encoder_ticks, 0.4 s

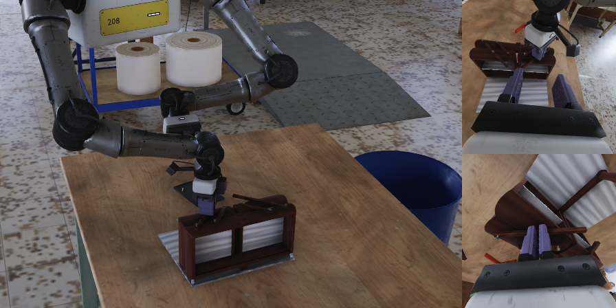R joints 48 14 -85 80 51 -79 26, 459 -11 179, 0 0 -100, -67 75 0, 6. L joints 40 27 -116 123 -43 -93 -81, 301 36 274, 90 -25 -36, -27 -96 -1, 54. Torso joints 583. Base. Camera 1778 -906 1174, -71 52 -46, 58 81 2
2598,2205,1086,2955,2626,1152,2347,6,2502,2359,729,3447,1557,993,1125,54,583,0,0,2048

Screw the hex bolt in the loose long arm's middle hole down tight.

2514,2188,1215,2954,2532,1088,2914,0,2502,2360,729,3447,1556,994,1126,54,584,0,0,2048
